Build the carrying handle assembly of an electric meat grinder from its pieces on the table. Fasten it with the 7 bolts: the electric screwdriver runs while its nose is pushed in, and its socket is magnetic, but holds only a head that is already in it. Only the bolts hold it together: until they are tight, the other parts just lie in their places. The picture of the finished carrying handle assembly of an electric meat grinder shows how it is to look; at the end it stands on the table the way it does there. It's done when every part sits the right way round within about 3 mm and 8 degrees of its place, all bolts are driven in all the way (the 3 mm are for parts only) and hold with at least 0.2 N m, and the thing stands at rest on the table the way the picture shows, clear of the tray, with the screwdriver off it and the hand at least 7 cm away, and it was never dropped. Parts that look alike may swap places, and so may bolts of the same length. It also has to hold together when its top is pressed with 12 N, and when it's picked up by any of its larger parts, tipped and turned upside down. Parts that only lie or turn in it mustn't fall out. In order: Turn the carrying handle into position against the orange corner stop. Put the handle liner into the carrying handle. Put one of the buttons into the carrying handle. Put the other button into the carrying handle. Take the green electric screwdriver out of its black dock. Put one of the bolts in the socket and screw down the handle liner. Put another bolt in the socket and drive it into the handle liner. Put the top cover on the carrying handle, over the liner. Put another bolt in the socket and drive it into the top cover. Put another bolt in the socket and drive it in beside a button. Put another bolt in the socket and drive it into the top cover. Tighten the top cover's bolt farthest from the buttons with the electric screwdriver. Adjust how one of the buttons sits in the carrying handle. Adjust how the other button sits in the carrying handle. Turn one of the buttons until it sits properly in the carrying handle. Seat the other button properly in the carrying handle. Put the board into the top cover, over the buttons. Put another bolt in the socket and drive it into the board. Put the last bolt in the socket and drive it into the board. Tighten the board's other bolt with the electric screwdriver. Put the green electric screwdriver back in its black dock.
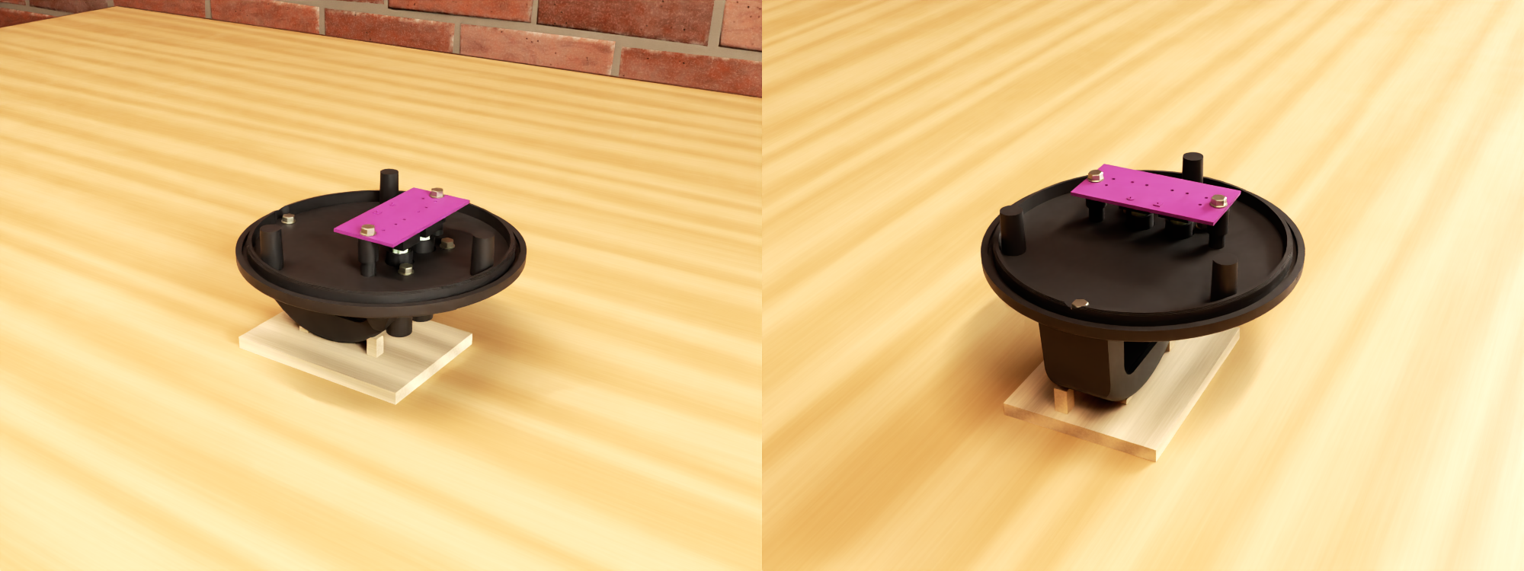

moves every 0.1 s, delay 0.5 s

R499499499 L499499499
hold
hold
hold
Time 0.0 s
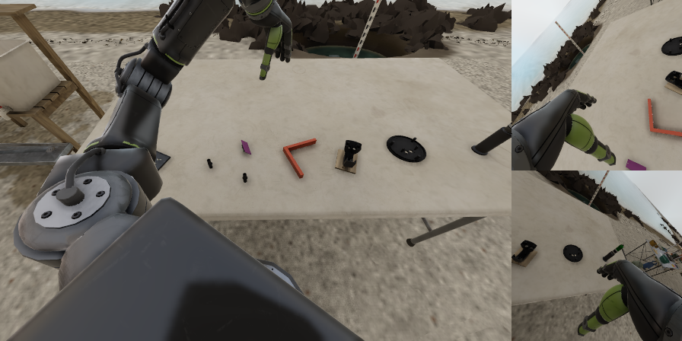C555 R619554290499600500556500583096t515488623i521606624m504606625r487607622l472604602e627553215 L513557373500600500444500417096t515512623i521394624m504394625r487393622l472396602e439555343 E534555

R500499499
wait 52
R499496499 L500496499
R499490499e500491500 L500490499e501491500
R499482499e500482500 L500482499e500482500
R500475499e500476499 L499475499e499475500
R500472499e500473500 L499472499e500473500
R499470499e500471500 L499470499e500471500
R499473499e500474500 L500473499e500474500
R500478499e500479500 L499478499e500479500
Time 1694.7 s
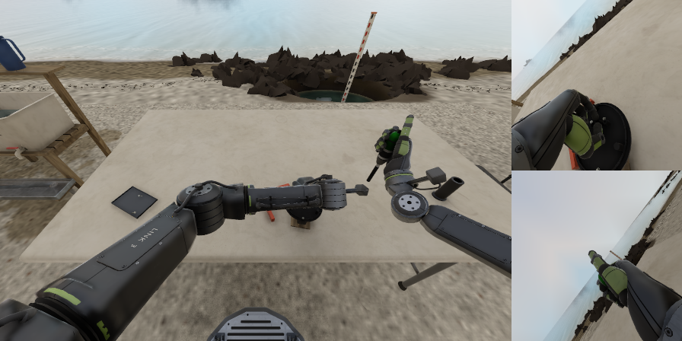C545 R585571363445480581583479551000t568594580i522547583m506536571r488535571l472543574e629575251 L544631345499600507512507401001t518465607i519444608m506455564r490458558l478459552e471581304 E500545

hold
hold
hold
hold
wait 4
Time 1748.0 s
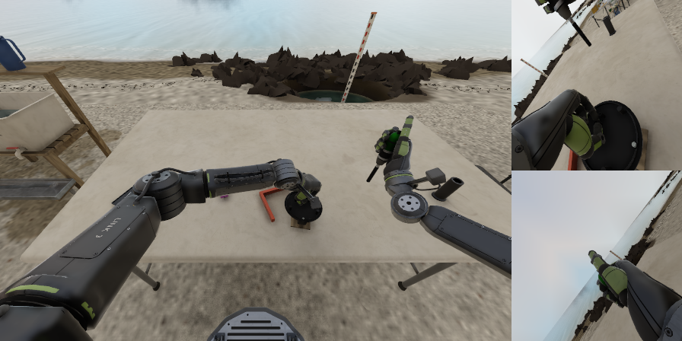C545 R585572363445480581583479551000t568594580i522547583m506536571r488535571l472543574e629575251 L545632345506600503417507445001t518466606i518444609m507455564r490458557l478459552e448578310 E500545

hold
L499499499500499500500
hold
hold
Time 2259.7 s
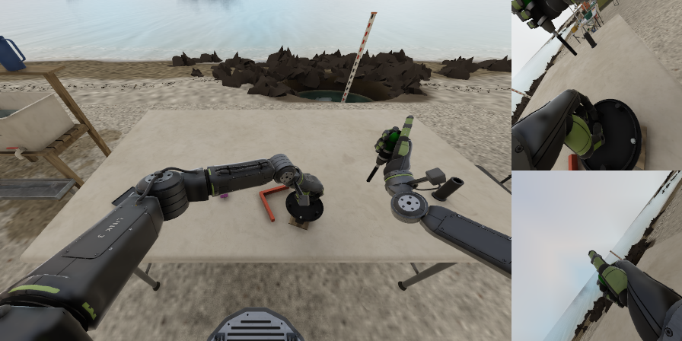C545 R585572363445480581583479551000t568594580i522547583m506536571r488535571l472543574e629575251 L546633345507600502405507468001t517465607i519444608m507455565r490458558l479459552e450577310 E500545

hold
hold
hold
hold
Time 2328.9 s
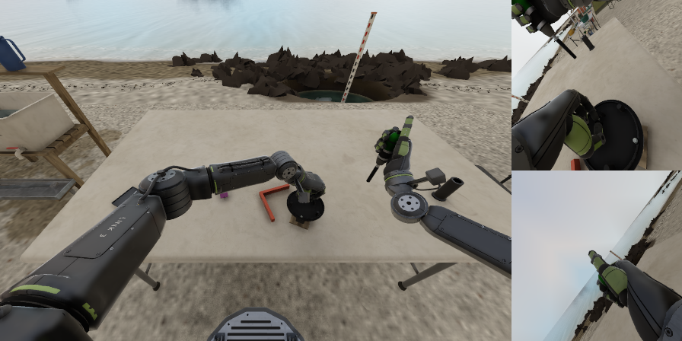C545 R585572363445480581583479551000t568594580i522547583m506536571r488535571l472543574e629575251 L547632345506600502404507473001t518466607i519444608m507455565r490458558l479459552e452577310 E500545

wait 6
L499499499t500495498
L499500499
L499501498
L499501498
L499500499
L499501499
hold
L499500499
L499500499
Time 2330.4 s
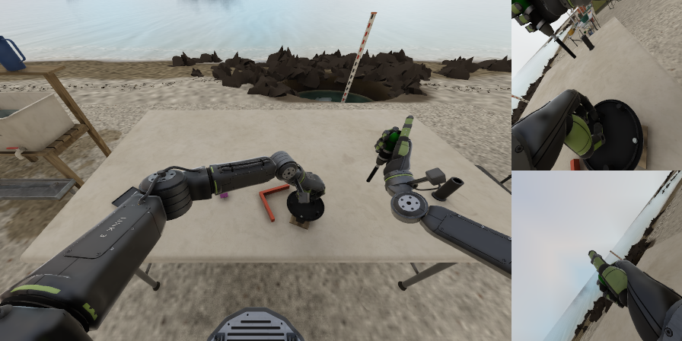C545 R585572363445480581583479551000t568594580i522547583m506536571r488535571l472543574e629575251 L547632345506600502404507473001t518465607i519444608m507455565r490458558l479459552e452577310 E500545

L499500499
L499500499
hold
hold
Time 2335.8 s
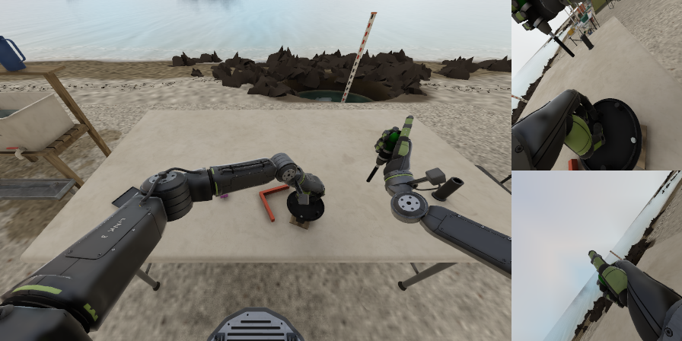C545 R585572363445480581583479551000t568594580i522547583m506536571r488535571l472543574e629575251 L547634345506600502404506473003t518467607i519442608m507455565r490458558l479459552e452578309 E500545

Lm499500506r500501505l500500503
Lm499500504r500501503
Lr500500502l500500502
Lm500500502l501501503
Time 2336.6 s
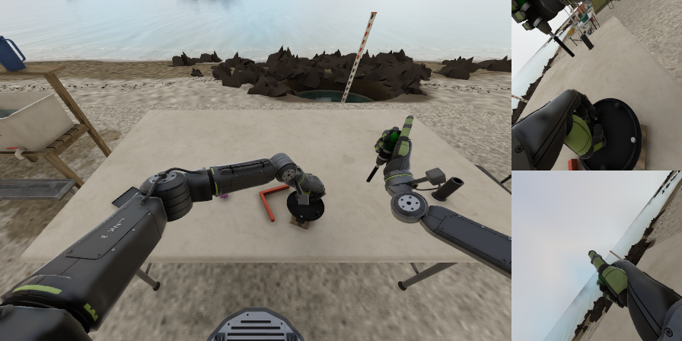C545 R585572363445480581583479551000t568594580i522547583m506536571r488535571l472543574e629575251 L547634345506600502404507473006t518468607i518438608m506456573r490460565l478460558e452578309 E500545

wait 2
L499498499
L499496499
L499491499
L498484499
L498478499
L499475499e499485505
L499478499
L499488499
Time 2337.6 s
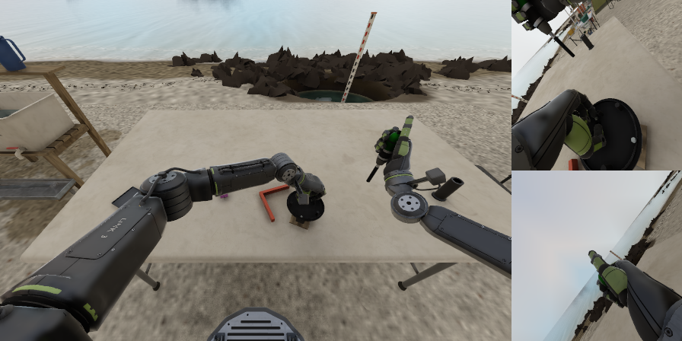C545 R585572363445480581583479551000t568594580i522547583m506536571r488535571l472543574e629575251 L547633345506600502404507473006t518468607i518438608m506456574r490460566l479461559e452577310 E500545

hold
hold
hold
hold
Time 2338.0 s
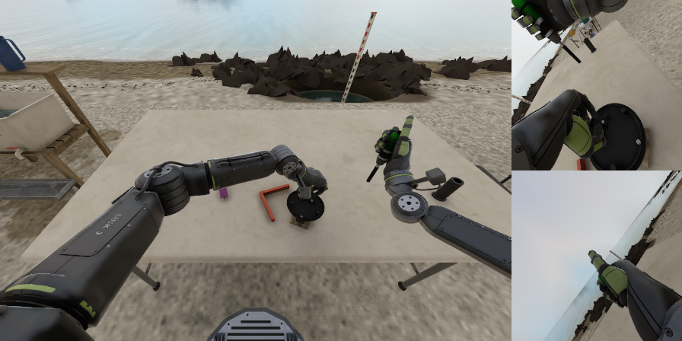C545 R585572363445480581583479551000t568594580i522547583m506536571r488535571l472543574e629576250 L547624345507600502404507473006t518468607i518438608m506456574r490460566l479461559e450572311 E500545

hold
hold
hold
hold
L499498499
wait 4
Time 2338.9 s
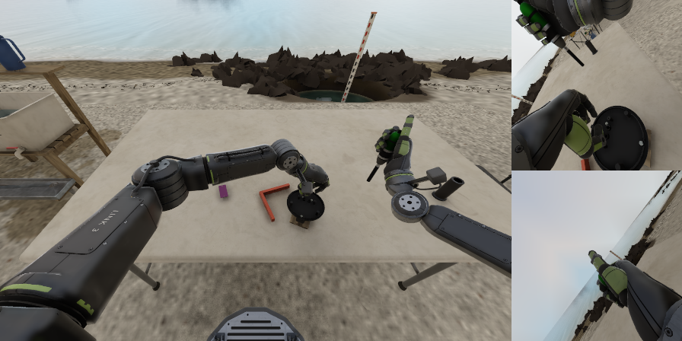C545 R585571363445480581583479551000t568594580i522547583m506536571r488535571l472543574e629575251 L547622346506600502404507473006t518468607i518438608m506456574r490460566l479461559e450571311 E500545

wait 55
Lt500502503i500498503m500500503
Lt500513513i498485514m499498518
Lt501528517i502469517m498479540
Lt500537512i506462510m498448545
Lt498530504i506477502m500447530
Lt497518499i505488499m502459510
Lm502481501
Li501497500
hold
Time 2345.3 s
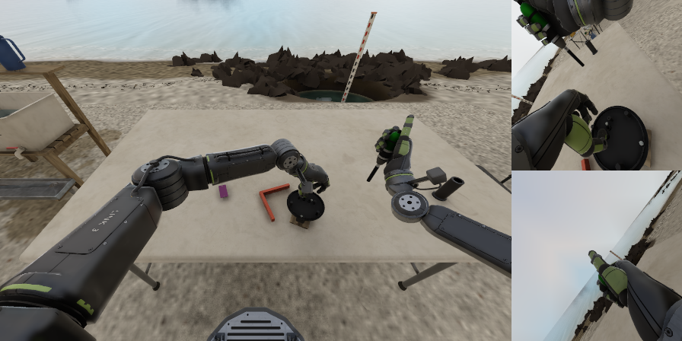C545 R585571363445480581583479551000t568594580i522547583m506536571r488535571l472543574e629575251 L547622345506600502404507473042t518488622i517413625m505447606r490460566l479461559e450571311 E500545

hold
hold
L498498499500499499500t500492502i500508501m500508500
L496496499500497499500t500488502i500512501m500511500
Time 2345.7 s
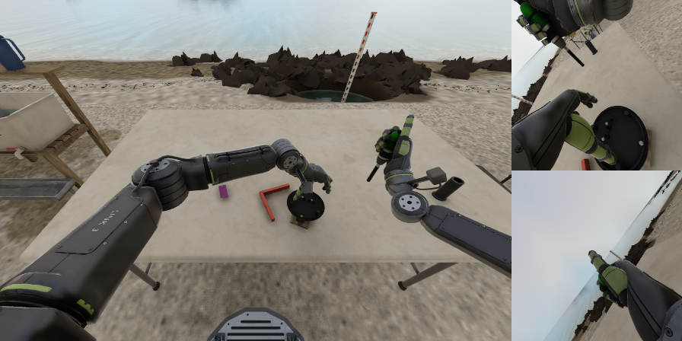C545 R585571363445480581583479551000t568594580i522547583m506536571r488535571l472543574e629575251 L547622345506600502404507473096t515512623i524395624m506395626r490460566l479461559e450571311 E500545

L493494500500492500500t500485501i500509500m500511500
L486494501500484500500t500489500i500504498m500511500
L479496502500477500500t499491500i500506499m500512500
L474499503500471500500t499489500i500510500m500512500
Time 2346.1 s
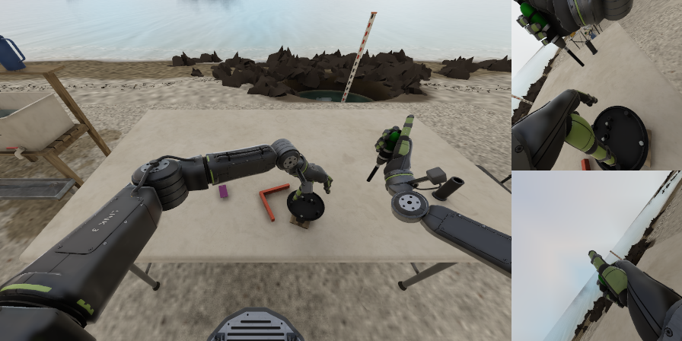C545 R585571363445480581583479551000t568594580i522547583m506536571r488535571l472543574e629575251 L547622346507600502404507472096t515511623i524398626m506396626r490460566l479461559e450571312 E500545

L472500503500468500500t500489500i500511500m500512500
L471502503500468500500t500491500i500511500m500512500
L471503503500468501500t500492500i500510500m500505500
L472503504499467501500t500498500i500505500m500504500e498504499
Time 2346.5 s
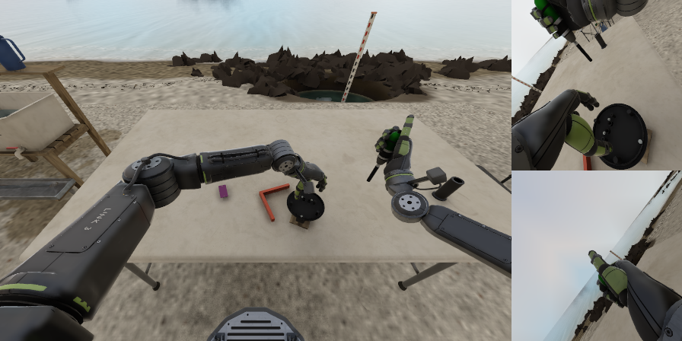C545 R585571363445480581583479551000t568594580i522547583m506536571r488535571l472543574e629575250 L542620346506600503413507452069t515495625i523410626m506412626r490460566l479461559e444569312 E500545

L472504505499467500500t500497500i500503500
L471503505500467500500t500498499i500503499m500504499
L471503504500467501500t501492499i500505499m500505499r500500498l500500498
L472503503499468501500t500499500i501500500m501500500r499500500l500501500e507504499
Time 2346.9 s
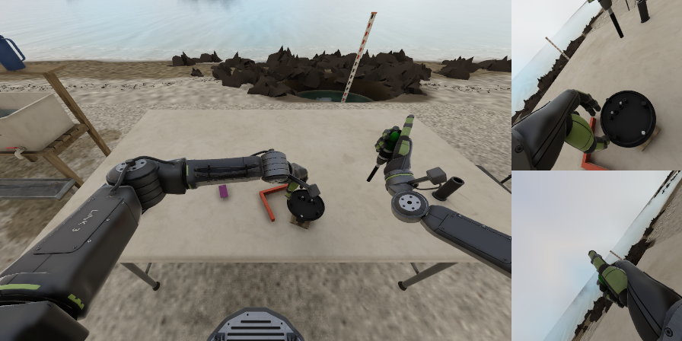C545 R585571363445480581583478551000t568594580i522547583m506536571r488535571l472543574e629575251 L530621348504600506444507418043t515483625i523424626m506425626r490460566l479461559e438571311 E500545

L472504503499468501500i500498500m500498500r500500501l500500501
L471503504499468501500
L471503504499467500500t500501500m500499500
L471503503500467500500
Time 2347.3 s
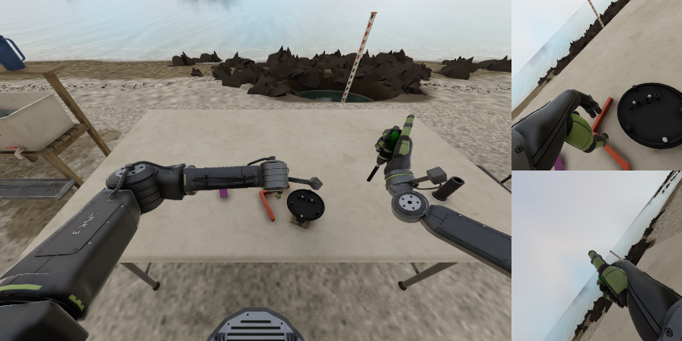C545 R585571363445480581583478551000t568594580i522547583m506536571r488535571l472543574e629575251 L518623351501600507490507401035t515479624i523429625m506429625r490460565l479461559e438574311 E500545

L471503502500468501500e509504499
L471503503499468501500e508496502
L471503504499468500500e507487505
L471502505500468500500e506482506
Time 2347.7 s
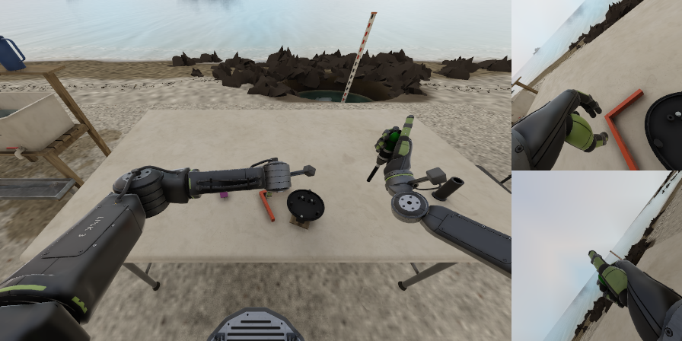C545 R585572363445480581583479551000t568594580i522547583m506536571r488535571l472543574e629575251 L506625353499600506537506407037t515479625i523427625m506427625r490460566l479461560e440577310 E500545

L471501505500468500500e507480505
L471502504500468500500e506482505
L470502505500467500500e506483504
L471503505499467500500e507486503
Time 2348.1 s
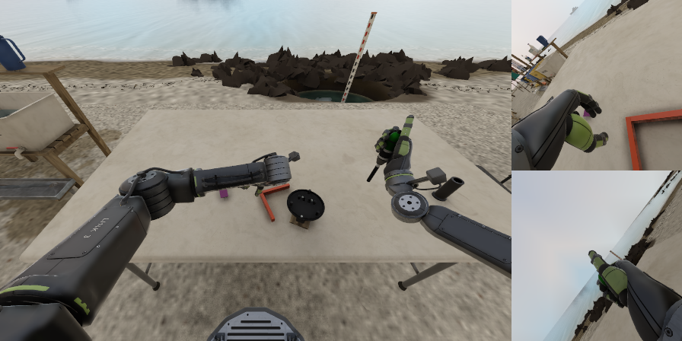C545 R585572363445480581583479551000t568594580i522547583m506536571r488535571l472543574e629575251 L493627354496600504576505435037t515479625i523427625m506427625r490460566l479461560e442576310 E500545

L473501506500469500500
L475504505500472500500e507501500
L478506503500476500500
L484507501500484500500
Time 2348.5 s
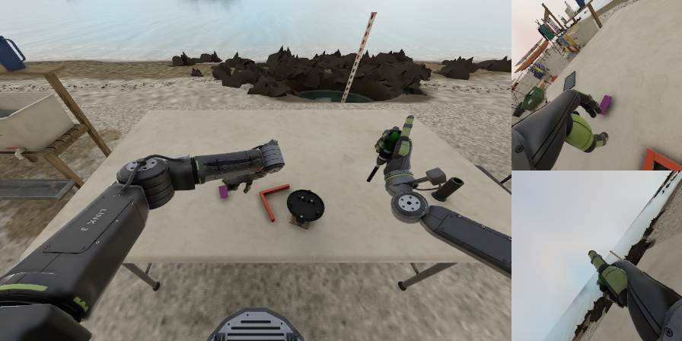C545 R585572363445480581583479551000t568594580i522547583m506536571r488535571l472543574e629576250 L481629357495600501597506478037t515479625i523427625m506427625r490460566l479461560e444569312 E500545

L491506499500492500500
L496502499500497500500
hold
hold
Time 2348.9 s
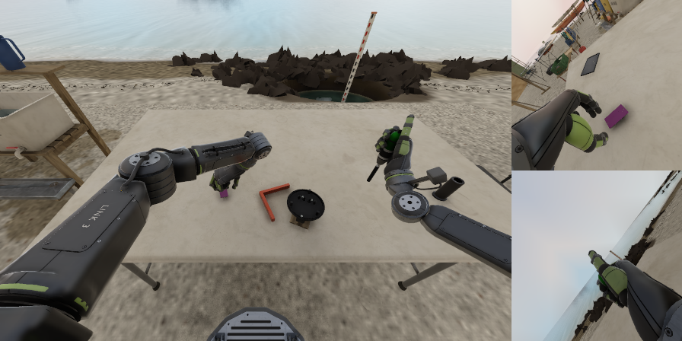C545 R585571363445480581583478551000t568594580i522547583m506536571r488535571l472543574e629575250 L470630359494600499598506520037t515479625i523427625m506427625r490460566l479461560e446567312 E500545

hold
hold
hold
hold
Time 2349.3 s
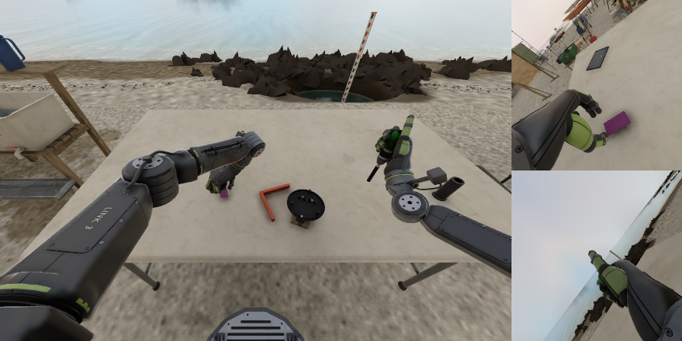C545 R586571363445480581583479551000t568594580i522547583m506536571r488535571l472543574e629575250 L468632359495600498596506528037t515479625i523427625m506427625r490460566l479461560e446569312 E500545

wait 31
L499501501
L497506505
L496511509
L495516512
L496518511
L497517505
L498513500
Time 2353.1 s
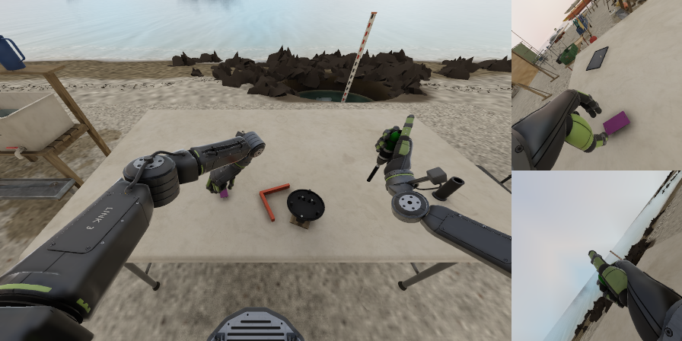C545 R585571363445480581583479551000t568594580i522547583m506536571r488535571l472543574e629575250 L468633361495600498596506528037t515479625i523427625m506427625r490460566l479461560e448569312 E500545

L498507498
L499503498
hold
hold
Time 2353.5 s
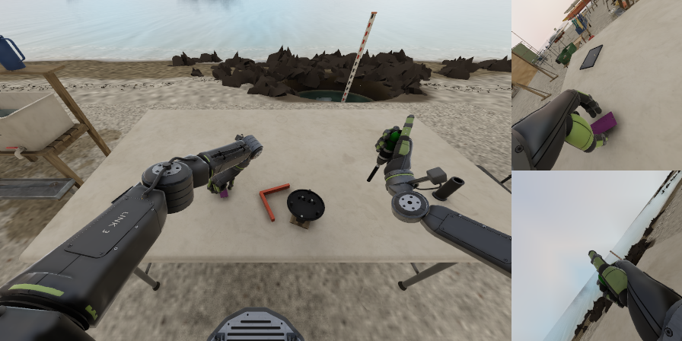C545 R586571363445480581583479551000t568594580i522547583m506536571r488535571l472543574e629575250 L467641365495600498596506528037t515479625i523427625m506427625r490460566l479461560e456573310 E500545

hold
hold
hold
hold
hold
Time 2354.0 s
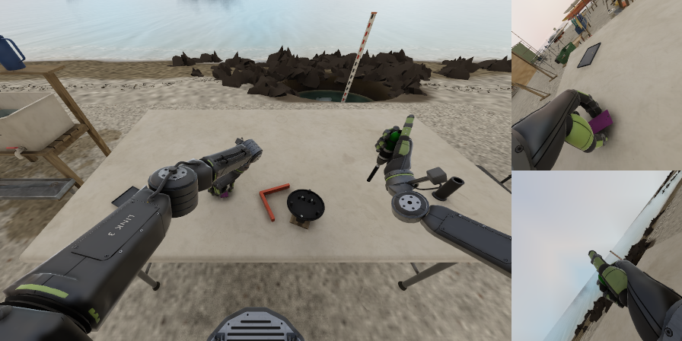C545 R585571363445480581583479551000t568594580i522547583m506536571r488535571l472543574e629575250 L467643365495600498596505528037t515479624i523427625m506427625r490460566l479461560e457574310 E500545

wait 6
Lt501501500
hold
hold
hold
L499501498
hold
L499502498
hold
L498502498
hold
hold
hold
hold
Lm500501500
Lt501496500i500504500m500505500
hold
Lm500504500
Lt500496500i500503500
hold
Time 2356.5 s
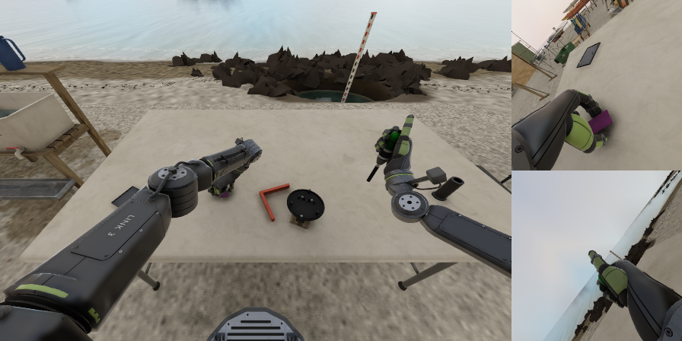C545 R585571363445480581583478551000t568594580i522547583m506536571r488535571l472543574e629575251 L467643366495600499596505527037t515479624i523427625m506427625r490460566l479461560e456574310 E500545

Lt501499500i500499500r500500499l500500499
Lt501498500i500499500m500501500
Lr500500498l500500499
Ll500500499
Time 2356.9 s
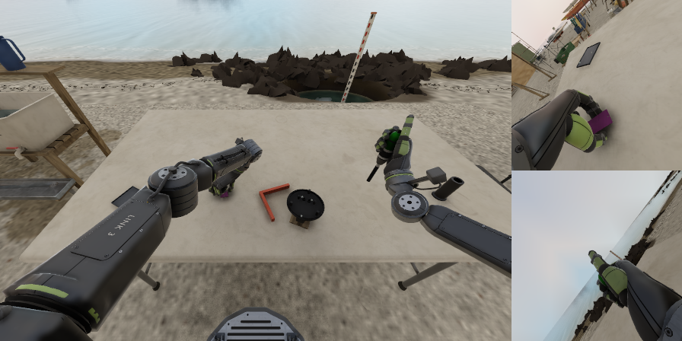C545 R585571363445480581583479551000t568594580i522547583m506536571r488535571l472543574e629575251 L467643366495600499596505527031t514478624i523431625m506432625r490460566l479461560e456574310 E500545

hold
hold
hold
hold
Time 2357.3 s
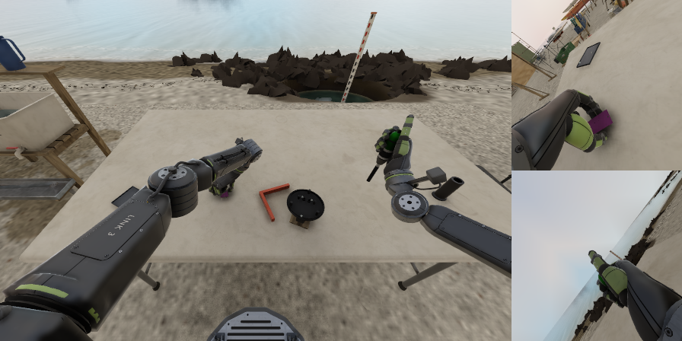C545 R585571363445480581583479551000t568594580i522547583m506536571r488535571l472543574e629575251 L467643366495600499596505527031t514478624i523431625m506433625r490460565l479461559e456574310 E500545

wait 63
Lm500499500
Lt501498500i500499500m500498500r500500501l500500501
Lt501499500m500497500r500500502
hold
Lt501498500
Lm500499500
hold
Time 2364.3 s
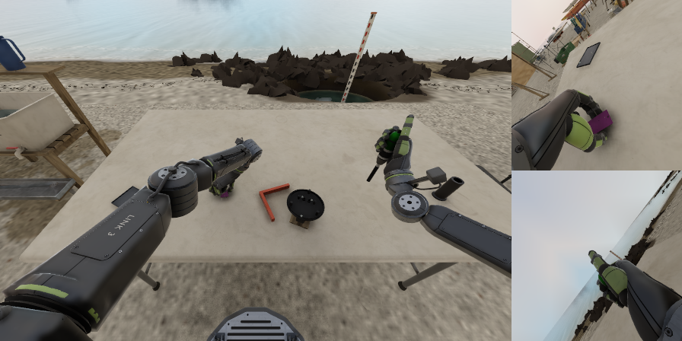C545 R585571363445480581583479551000t568594580i522547583m506536571r488535571l472543574e629575251 L467643366495600499596505527031t514478624i523431625m506433625r491460564l479461558e456574310 E500545

Li500499500
Lt501497500m500501500r500500499
Ll501500499
Lr500500498
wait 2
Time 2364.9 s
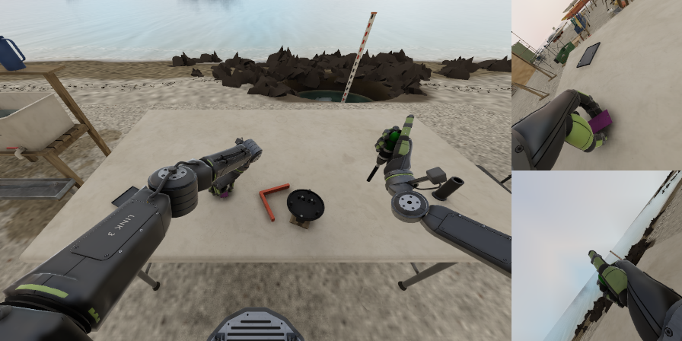C545 R585571363445480581583479551000t568594580i522547583m506536571r488535571l472543574e629575251 L467643366495600499596505527033t514478625i523429625m506431625r491460565l479461559e456574310 E500545

Li500501500
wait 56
Lt501498500r499500501
Lt501499500m500499500l500500501
Lr500500502
hold
Lt501498500
hold
Lt501496500i500501500m500502500
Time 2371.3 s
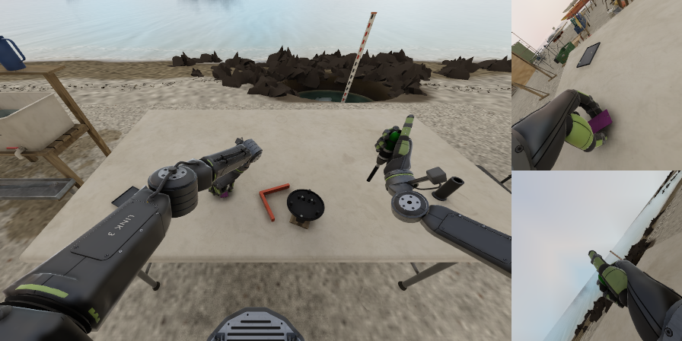C545 R585571363445480581583479551000t568594580i522547583m506536571r488535571l472543574e629575251 L467643366495600499596505527032t514478625i523430625m506431625r490460565l479461558e456574310 E500545

Lt501497499i500499500m500501500r500500499
Li500500501l500500499
Lt501497499i500500501r500499498
Li500501500l500500499
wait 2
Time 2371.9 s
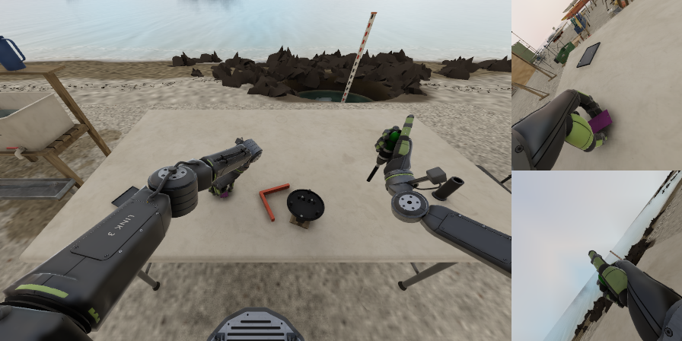C545 R585571363445480581583479551000t568594580i522547583m506536571r488535571l472543574e629575251 L467643366495600499596505527032t514478625i523430625m506431625r490460566l479461559e456574310 E500545

hold
Lr500500499
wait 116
Lt501494500i500501500m500501500
L497501498t501490499i500503499m500503499r500500498l500500498
L497500498t501489499m500504499
L498499497t501495499i500500499m500501499r500500499l500500499
L499498497t500505501i500496501m500496501r500500502l500500502
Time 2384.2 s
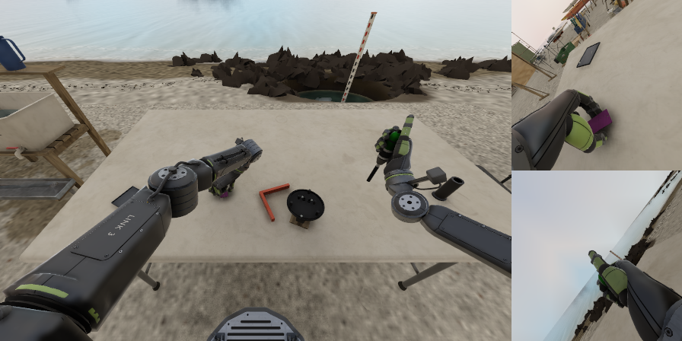C545 R585571363445480581583479551000t568594580i522547583m506536571r488535571l472543574e629575251 L467643366495600499596505527032t514478624i523431625m506431625r490459564l479461558e456574310 E500545

Lt500510501i500494501m500493501r499500503l500500502
Lt500510501
Lt500508500r500500502l500500502
L500499499
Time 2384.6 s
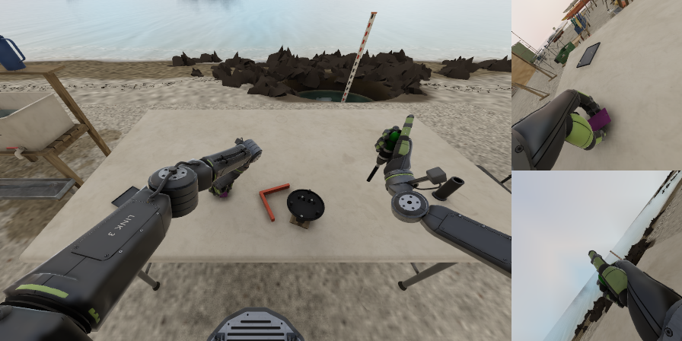C545 R585571363445480581583479551000t568594580i522547583m506536571r488535571l472543574e629575251 L466643365495600498596505528021t515469623i523433624m506434624r491459562l478461556e456574310 E500545

Lt499503500l501500501
Lt500500501
hold
hold
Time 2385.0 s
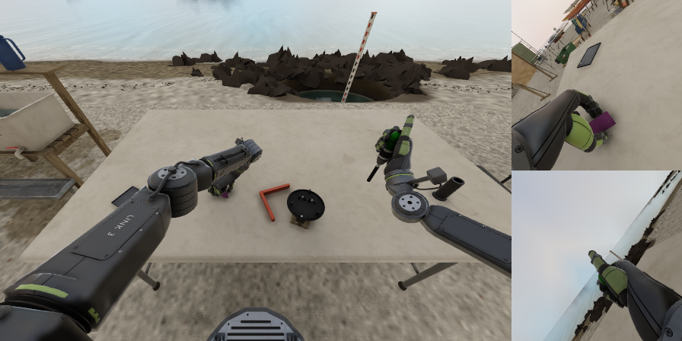C545 R585571363445480581583479551000t568594580i522547583m506536571r488535571l472543574e629575250 L467643365495600498596506528037t515479624i523427625m506427625r490459565l478461559e456574310 E500545

Lt500499500
hold
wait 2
Lt499499500
hold
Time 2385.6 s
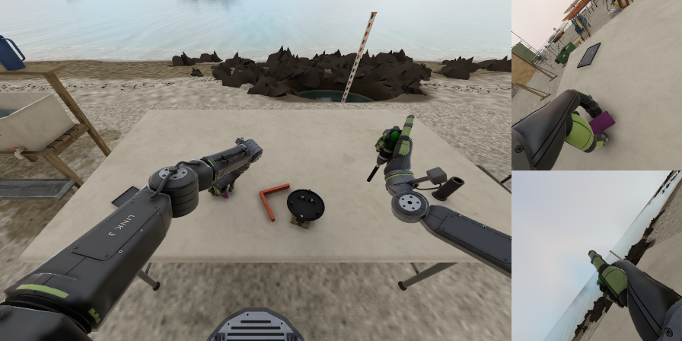C545 R585571363445480581583479551000t568594580i522547583m506536571r488535571l472543574e629575250 L467643365495600498596505528036t514479624i523427625m506427625r490459566l479461560e457574310 E500545

Lt499498499
hold
hold
hold
L499499498
hold
hold
Lt501500501
hold
Lt501501501
hold
hold
hold
Lt501502500
hold
hold
hold
Lt501502500
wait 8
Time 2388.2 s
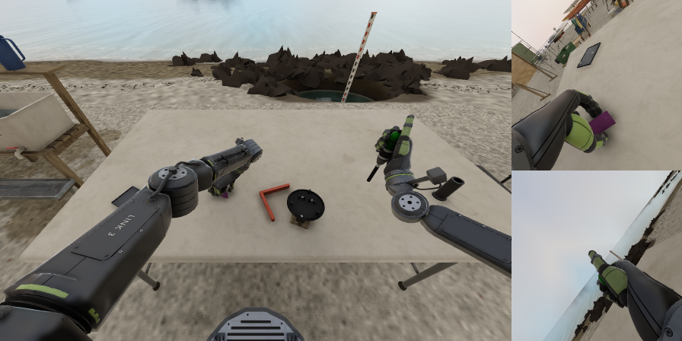C545 R585571363445480581583479551000t568594580i522547583m506536571r488535571l472543574e629575251 L467643365495600498596506528037t515479625i523427625m506427625r490459566l479461560e457574310 E500545

hold
Lt500502500
hold
hold
hold
hold
hold
hold
hold
Lt500501501
hold
hold
hold
hold
hold
Lt500501500
hold
hold
hold
hold
Lt499501499
hold
hold
hold
hold
hold
Lt500501501
Lt500500501
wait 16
Lt500501499
hold
hold
hold
Lt500500501
hold
hold
hold
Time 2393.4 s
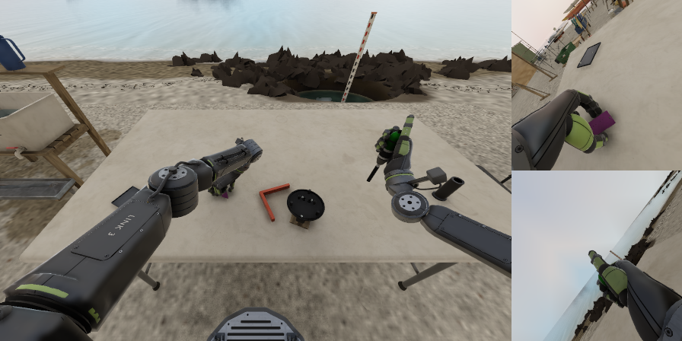C545 R585571363445480581583479551000t568594580i522547583m506536571r488535571l472543574e629575250 L467643365495600498596506528038t515480624i523427625m506427625r490459566l479461560e457574310 E500545

hold
hold
hold
hold
Lt500499500
hold
hold
hold
hold
hold
Lt500500499
Lt500500499
Lt500500499
Lt500500501
Lt500500501
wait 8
L499498498t500501500
L499494498
L498488499
L498483499500502500500
L500478499500505499500
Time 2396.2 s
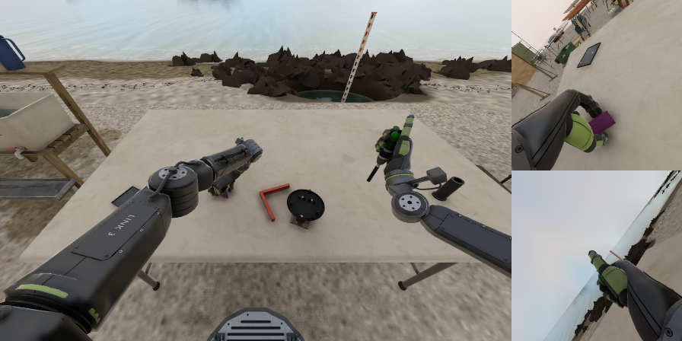C545 R585571363445480581583479551000t568594580i522547583m506536571r488535571l472543574e629575250 L467643365495600498596505528037t515479624i523427625m506427625r490459566l479461560e457574310 E500545

L501477499500511499500
L500484499500519499500e477486504
L500492499500526499500
L500496499500530499500
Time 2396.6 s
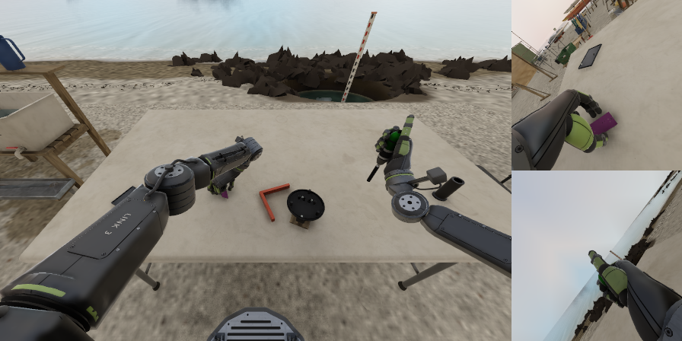C545 R585571363445480581583479551000t568594580i522547583m506536571r488535571l472543574e629575250 L467639365494600498596506527037t515480624i523427625m506427625r490459566l479461560e454572311 E500545

L500498499500532499500
L500498499500532499500e472490499
L500498499500532499500
L500498499499532498500
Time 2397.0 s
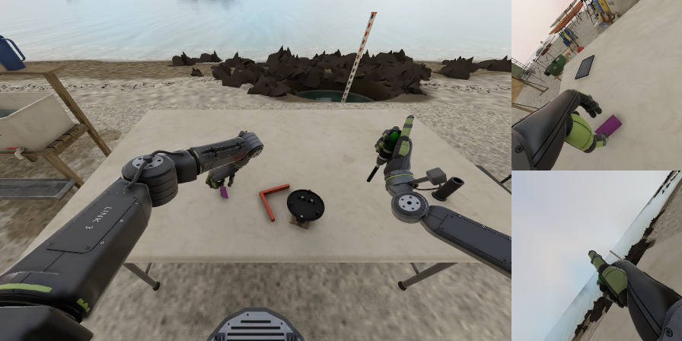C545 R585571363445480581583478551000t568594580i522547583m506536571r488535571l472543574e629575250 L467632365496600500600504500038t515480624i523427625m506427625r490459566l479461560e443567312 E500545

L501497499499531498500
L501498499499531499500e475490495
Re500501500 L500498500499532499500
L500498500499531499500
